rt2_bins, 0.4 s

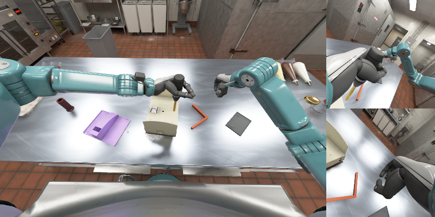R 518 -260 207, 0 0 -100, 100 0 0, 2, tips 18 34 106, 18 60 108, 6 44 74. L 400 -96 321, -50 -83 -23, -85 52 -3, 0, tips 14 -42 121, 21 -43 123, 6 -46 123. Base. Head 1 54. Camera 137 1 604, 58 1 -81, 1 -100 0

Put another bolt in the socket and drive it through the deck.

0 128 128 128 128 128 128 249 128 128 128 128 128 128 128 128 128 105 116 93 128 127 112 254 128 128 128 128 128 128 128 128 128 128 128 128 128 128
